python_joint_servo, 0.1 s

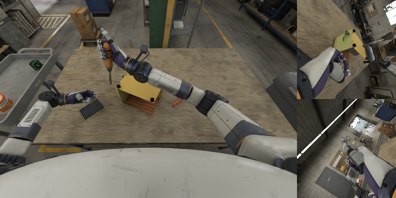R joints 52 10 -67 91 51 7 98, 508 220 474, -31 89 34, 95 28 12, 0, tips 67 94 79, 21 37 73, 5 32 68, -11 29 65, -28 41 73. L joints 4 50 -8 79 127 -79 11, 437 302 203, -38 -92 -4, -85 33 40, 0, tips 18 -41 106, 19 -53 107, 6 -45 63, -10 -43 56, -22 -42 51. Torso joints 781. Base. Head 0 58. Camera 119 0 718, 53 0 -85, 0 -100 0
right.servo_j([0.916, 0.174, -1.175, 1.596, 0.883, 0.127, 1.719])
right.gripper.move(0.000)
right.move_thumb(0.067, 0.094, 0.079)
right.move_index(0.021, 0.037, 0.073)
right.move_middle(0.005, 0.032, 0.068)
right.move_ring(-0.011, 0.029, 0.065)
right.move_little(-0.028, 0.041, 0.073)
left.servo_j([0.067, 0.872, -0.134, 1.376, 2.210, -1.378, 0.195])
left.gripper.move(0.000)
left.move_thumb(0.018, -0.041, 0.106)
left.move_index(0.019, -0.053, 0.107)
left.move_middle(0.006, -0.045, 0.063)
left.move_ring(-0.010, -0.043, 0.056)
left.move_little(-0.022, -0.042, 0.051)
torso.move(0.781)
base.move(0.000, 0.000, 0.000)
head.move(-0.001, 1.011)

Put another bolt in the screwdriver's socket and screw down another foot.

right.servo_j([0.772, 0.117, -1.069, 1.611, 0.889, 0.152, 1.671])
right.move_thumb(0.064, 0.096, 0.080)
right.move_index(0.022, 0.037, 0.069)
right.move_middle(0.005, 0.036, 0.061)
right.move_ring(-0.012, 0.033, 0.060)
right.move_little(-0.028, 0.042, 0.071)
left.servo_j([0.065, 0.873, -0.133, 1.377, 2.211, -1.378, 0.195])
left.move_thumb(0.019, -0.044, 0.104)
left.move_index(0.020, -0.050, 0.105)
